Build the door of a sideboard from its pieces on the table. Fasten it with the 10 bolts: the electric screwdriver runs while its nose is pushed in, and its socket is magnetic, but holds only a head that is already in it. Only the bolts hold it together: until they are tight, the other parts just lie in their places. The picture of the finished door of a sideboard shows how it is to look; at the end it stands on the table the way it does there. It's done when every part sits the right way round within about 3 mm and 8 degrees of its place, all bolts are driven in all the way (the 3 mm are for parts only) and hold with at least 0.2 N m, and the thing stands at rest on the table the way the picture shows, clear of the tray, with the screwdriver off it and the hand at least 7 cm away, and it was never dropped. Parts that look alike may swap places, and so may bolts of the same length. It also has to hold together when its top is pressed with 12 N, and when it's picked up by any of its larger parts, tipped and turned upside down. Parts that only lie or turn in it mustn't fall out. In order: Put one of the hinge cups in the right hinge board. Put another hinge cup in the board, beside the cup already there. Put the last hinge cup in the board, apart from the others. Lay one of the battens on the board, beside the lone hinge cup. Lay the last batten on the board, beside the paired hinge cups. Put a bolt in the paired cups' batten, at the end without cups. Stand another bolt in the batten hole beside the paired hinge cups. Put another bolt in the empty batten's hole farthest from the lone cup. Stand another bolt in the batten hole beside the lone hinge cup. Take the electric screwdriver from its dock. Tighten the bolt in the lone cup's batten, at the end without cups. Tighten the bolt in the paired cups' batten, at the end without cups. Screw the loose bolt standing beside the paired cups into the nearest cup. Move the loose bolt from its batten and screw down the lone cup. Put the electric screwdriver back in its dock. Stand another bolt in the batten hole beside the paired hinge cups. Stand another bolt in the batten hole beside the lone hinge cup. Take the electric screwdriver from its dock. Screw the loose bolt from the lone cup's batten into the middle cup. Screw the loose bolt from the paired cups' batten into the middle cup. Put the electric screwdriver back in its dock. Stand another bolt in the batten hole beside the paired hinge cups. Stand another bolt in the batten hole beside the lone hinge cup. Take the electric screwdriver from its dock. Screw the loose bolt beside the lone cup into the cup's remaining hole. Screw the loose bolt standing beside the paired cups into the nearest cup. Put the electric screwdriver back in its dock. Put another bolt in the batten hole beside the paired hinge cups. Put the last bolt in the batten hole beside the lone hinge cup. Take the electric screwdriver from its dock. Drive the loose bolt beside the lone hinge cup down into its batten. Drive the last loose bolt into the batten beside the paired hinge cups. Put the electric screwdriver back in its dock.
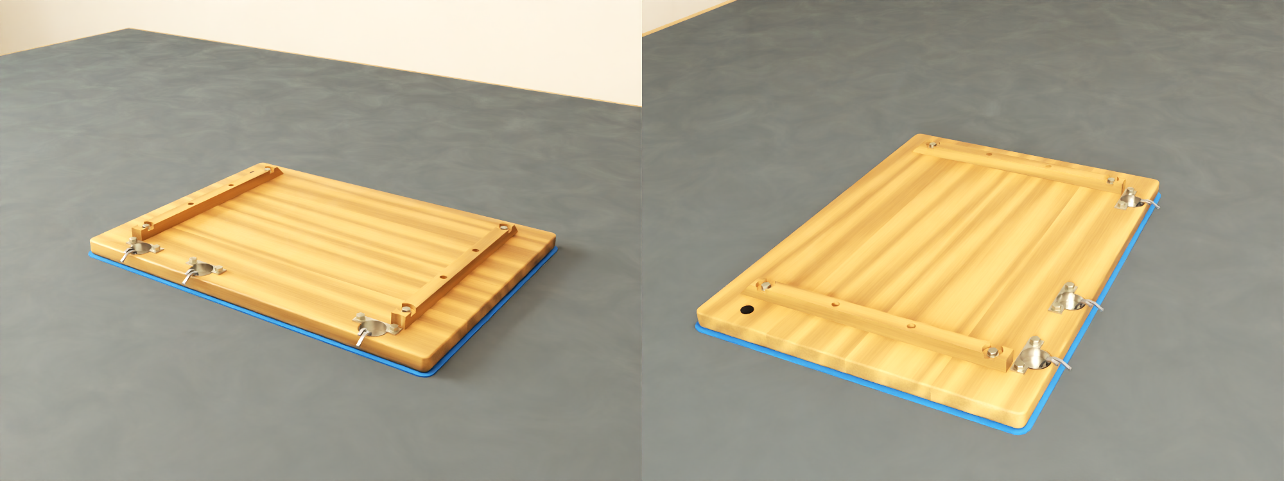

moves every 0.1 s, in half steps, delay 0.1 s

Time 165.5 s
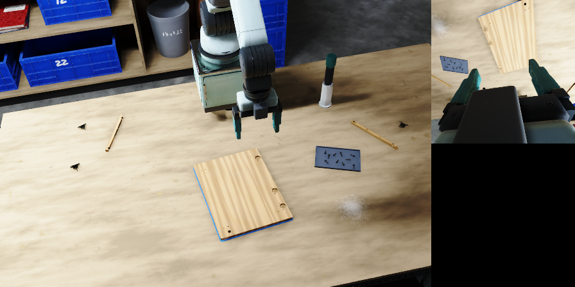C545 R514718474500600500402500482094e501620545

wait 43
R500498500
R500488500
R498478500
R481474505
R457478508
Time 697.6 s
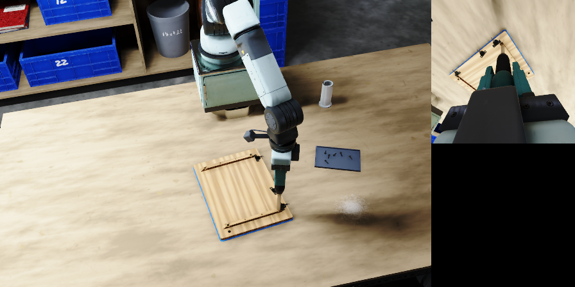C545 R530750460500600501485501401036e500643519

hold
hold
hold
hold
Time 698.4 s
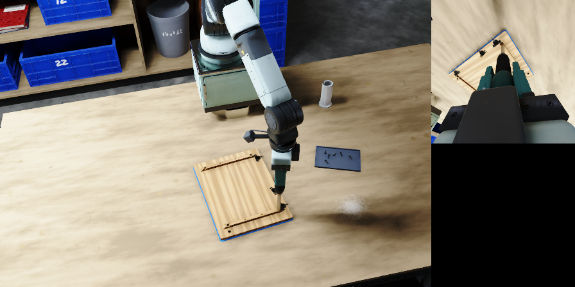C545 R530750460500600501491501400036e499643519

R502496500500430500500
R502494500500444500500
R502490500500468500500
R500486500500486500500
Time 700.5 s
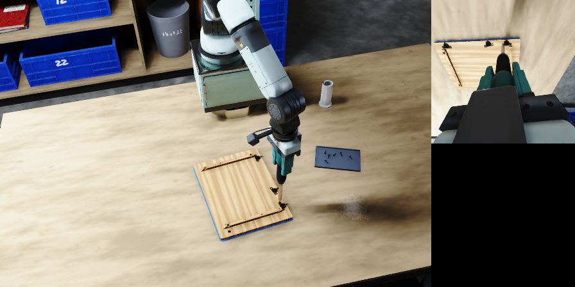C545 R532748468499600501543501410036e496640522

hold
hold
hold
hold
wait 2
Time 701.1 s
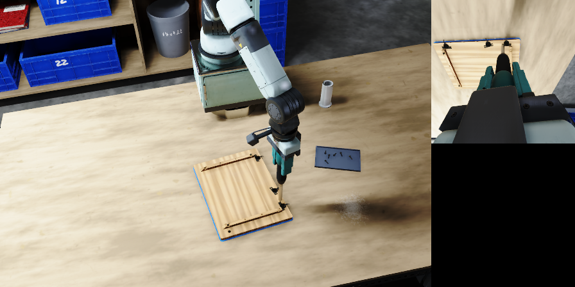C545 R532748468500600500543500410036e495640522

hold
hold
hold
hold
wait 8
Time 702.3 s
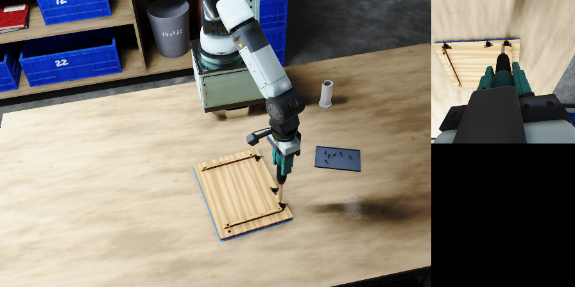C545 R532748468500600500543500410036e495640522

R500500498
hold
R498502499
R498504500
R500504500
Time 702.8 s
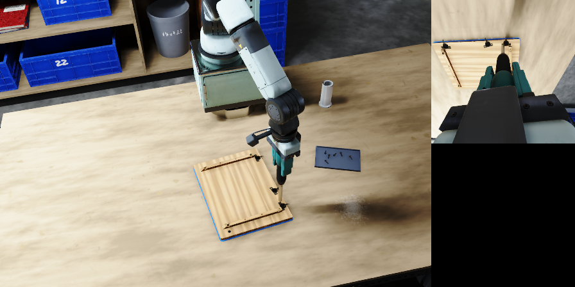C545 R531749468500600500543500410036e495640522

R500502500
R500502500
R500502500
R500502500
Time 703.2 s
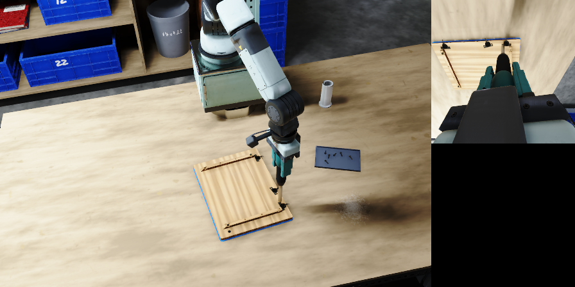C545 R531750468500600500543500410036e495640521

R500502500
R500502500
R500502500
hold
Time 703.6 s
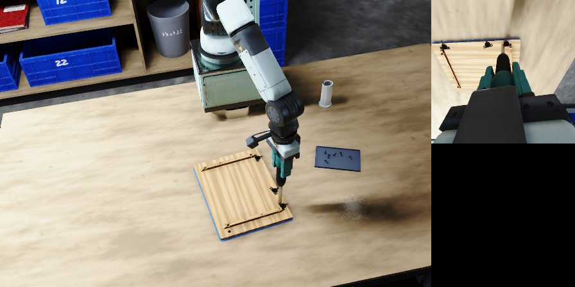C545 R531751468500600500543500410036e495641521

R500500500
R500502500
hold
R500502500
hold
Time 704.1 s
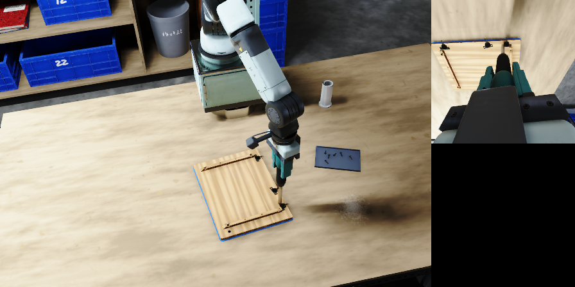C545 R531751468500600501543500410036e495641521

hold
hold
hold
hold
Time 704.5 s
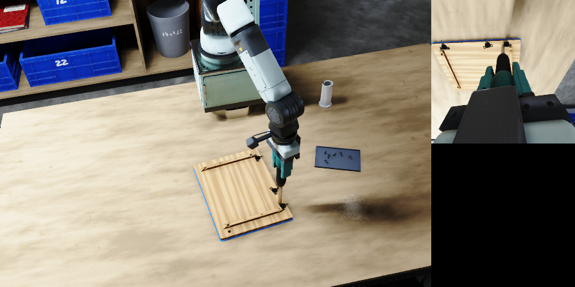C545 R531751468500600501543500410036e495641521

hold
hold
hold
Re511498502
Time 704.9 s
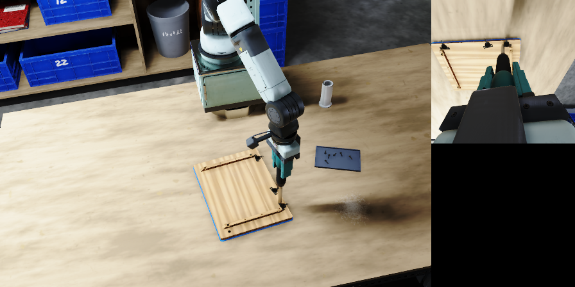C545 R531751468500600501543500410036e495641521

hold
hold
hold
hold
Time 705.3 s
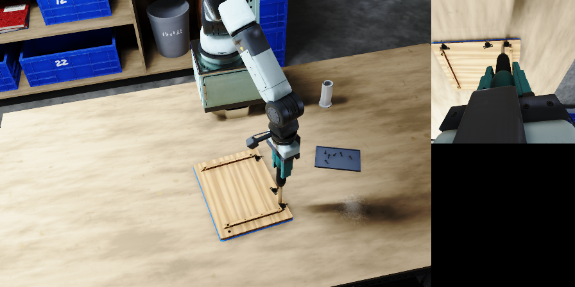C545 R531751468500600501543500410036e497641521

hold
hold
hold
hold
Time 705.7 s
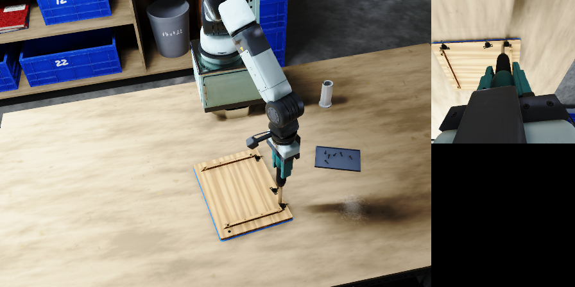C545 R531751468500600501543500410036e497641521

hold
hold
hold
hold
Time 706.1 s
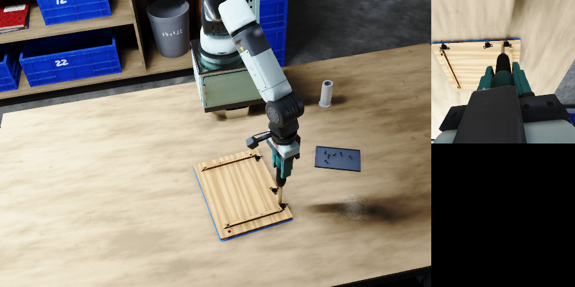C545 R531751468500600501543500410036e497641521

hold
hold
hold
hold
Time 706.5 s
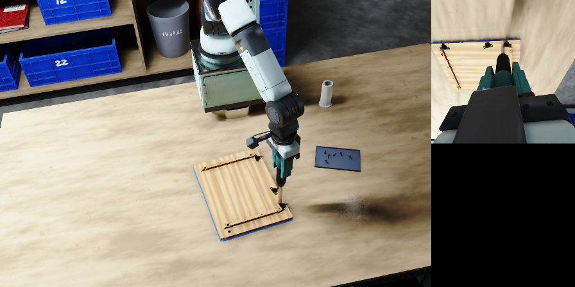C545 R531751468500600501543500410036e497641521

hold
hold
R500506500
R500508500
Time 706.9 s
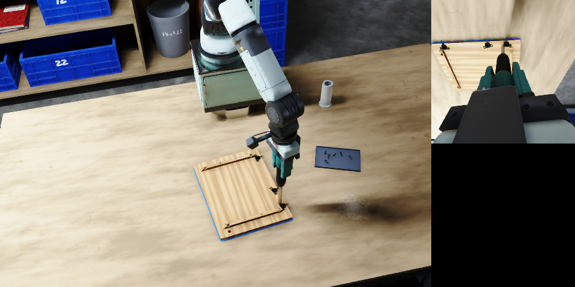C545 R531751468500600501543500410036e497641521

hold
R500506500
hold
R500508500
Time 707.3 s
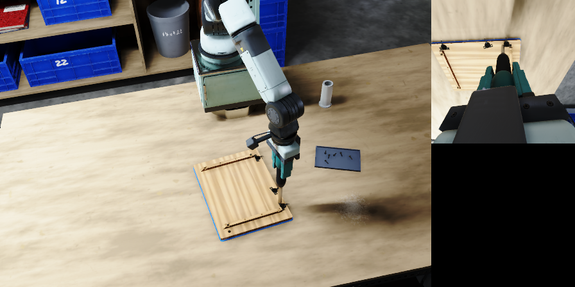C545 R531752468500600501543500410036e497641521

hold
hold
R500506500
R500508500
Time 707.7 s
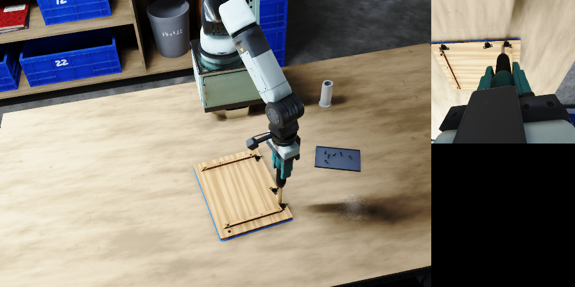C545 R531752468500600501543500410036e497641521

hold
hold
R500508500
hold
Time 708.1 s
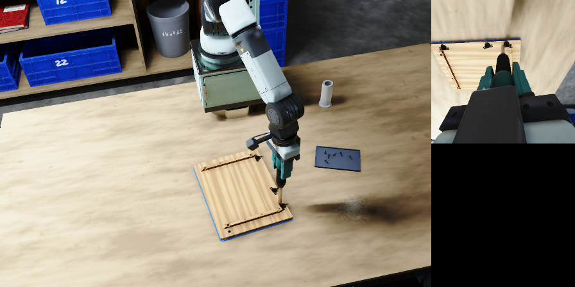C545 R531752468500600501543501410036e497642520

hold
hold
R500508500
hold
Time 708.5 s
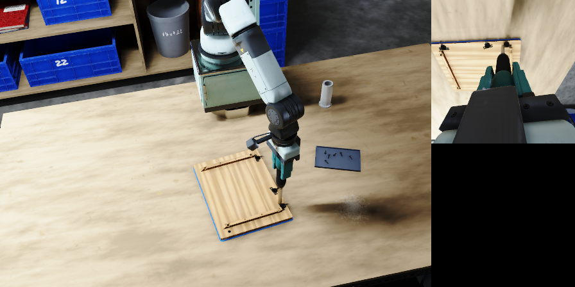C545 R531752468500600501543501410036e497642520

R500508500
hold
R500508500
hold
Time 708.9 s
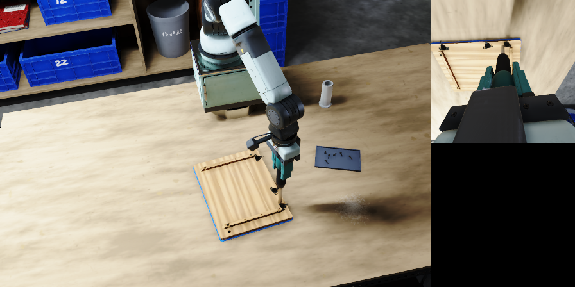C545 R531752468500600501543501410036e497642520

R500508500
hold
R500508500
hold
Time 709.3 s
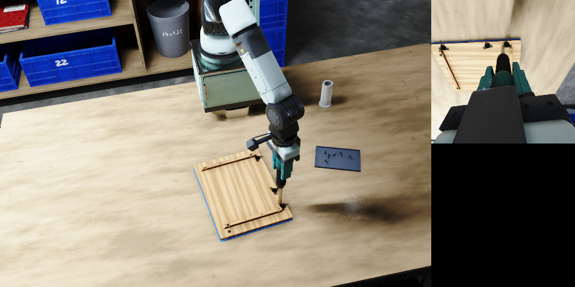C545 R531753468500600501543501410036e497642520

R500508500
hold
R500508500
hold
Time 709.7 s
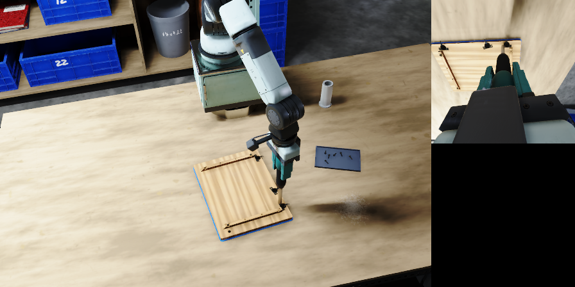C545 R531753468500600501543501410036e497642520

R500508500
hold
R500510500
hold
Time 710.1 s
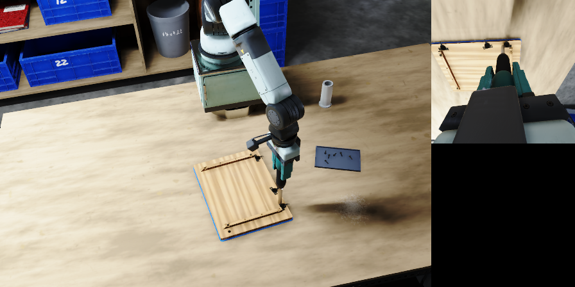C545 R531753468500600501543501410036e497642520

R500508500
R500508500498500500500
hold
hold
